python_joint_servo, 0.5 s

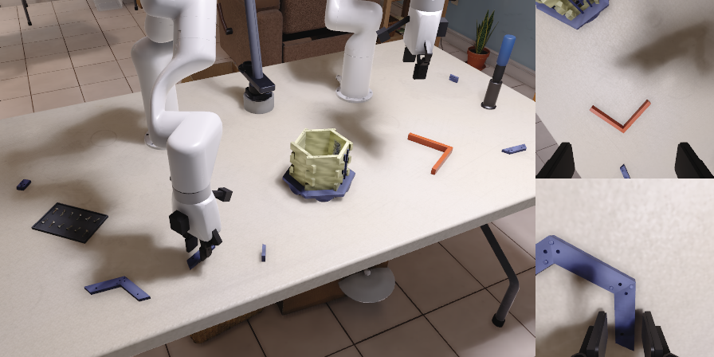R joints 29 29 -37 120 26 40 -144, 557 -389 797, -1 0 -100, 88 48 -1, 34. L joints 39 -25 -22 132 -10 71 -91, 410 253 1031, 0 0 -100, -92 38 0, 89. Camera 1307 -566 1572, -72 33 -62, 42 91 0
right.servo_j([0.514, 0.501, -0.646, 2.096, 0.461, 0.693, -2.515])
right.gripper.move(0.034)
left.servo_j([0.675, -0.441, -0.390, 2.310, -0.168, 1.243, -1.591])
left.gripper.move(0.089)

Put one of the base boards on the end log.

right.servo_j([0.497, 0.521, -0.624, 2.100, 0.482, 0.666, -2.532])
